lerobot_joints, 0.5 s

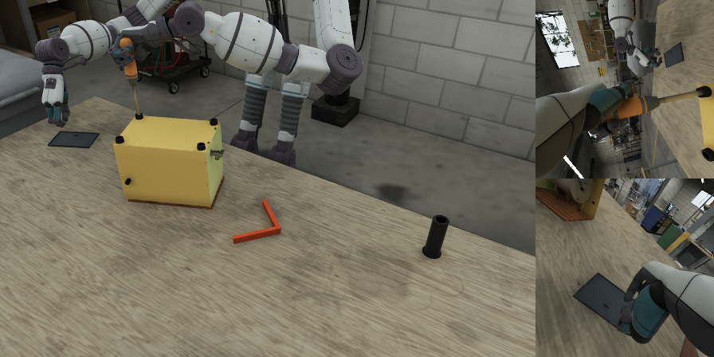R joints 30 45 -9 89 62 -63 -27, 688 -454 54, 0 0 -100, 87 50 0, 2, tips 24 42 133, 27 75 135, 9 54 93. L joints 67 31 -50 107 55 -43 -65, 779 -65 369, 86 -23 -45, 23 97 -5, 0, tips 86 -117 98, 31 -39 87, 7 -41 72. Torso joints 523. Base. Camera 1609 870 856, -71 -39 -58, -48 88 0
{"right_j1.pos": 30.4, "right_j2.pos": 45.1, "right_j3.pos": -9.1, "right_j4.pos": 88.7, "right_j5.pos": 62.3, "right_j6.pos": -62.9, "right_j7.pos": -27.4, "right_grip.pos": 2, "right_thumb_x.pos": 24.0, "right_thumb_y.pos": 41.7, "right_thumb_z.pos": 132.9, "right_index_x.pos": 26.7, "right_index_y.pos": 74.9, "right_index_z.pos": 134.9, "right_middle_x.pos": 8.5, "right_middle_y.pos": 54.2, "right_middle_z.pos": 93.1, "left_j1.pos": 67.1, "left_j2.pos": 30.7, "left_j3.pos": -50.1, "left_j4.pos": 107.5, "left_j5.pos": 54.9, "left_j6.pos": -42.7, "left_j7.pos": -64.9, "left_grip.pos": 0, "left_thumb_x.pos": 85.6, "left_thumb_y.pos": -117.0, "left_thumb_z.pos": 98.0, "left_index_x.pos": 31.0, "left_index_y.pos": -39.5, "left_index_z.pos": 87.1, "left_middle_x.pos": 7.0, "left_middle_y.pos": -40.6, "left_middle_z.pos": 72.3, "t1.pos": 523.1, "forward.pos": 0.0, "left.pos": 0.0, "turn_left.pos": 0.0}

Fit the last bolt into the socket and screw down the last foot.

{"right_j1.pos": 30.4, "right_j2.pos": 45.1, "right_j3.pos": -9.0, "right_j4.pos": 88.7, "right_j5.pos": 62.3, "right_j6.pos": -62.9, "right_j7.pos": -27.3, "right_grip.pos": 2, "right_thumb_x.pos": 24.0, "right_thumb_y.pos": 42.1, "right_thumb_z.pos": 133.2, "right_index_x.pos": 26.8, "right_index_y.pos": 74.2, "right_index_z.pos": 134.9, "right_middle_x.pos": 8.5, "right_middle_y.pos": 54.3, "right_middle_z.pos": 92.8, "left_j1.pos": 67.5, "left_j2.pos": 30.6, "left_j3.pos": -50.1, "left_j4.pos": 106.9, "left_j5.pos": 55.6, "left_j6.pos": -42.8, "left_j7.pos": -65.2, "left_grip.pos": 0, "left_thumb_x.pos": 83.7, "left_thumb_y.pos": -117.6, "left_thumb_z.pos": 98.8, "left_index_x.pos": 31.5, "left_index_y.pos": -39.9, "left_index_z.pos": 80.8, "left_middle_x.pos": 6.8, "left_middle_y.pos": -45.7, "left_middle_z.pos": 69.5, "t1.pos": 523.1, "forward.pos": 0.0, "left.pos": 0.1, "turn_left.pos": 0.0}
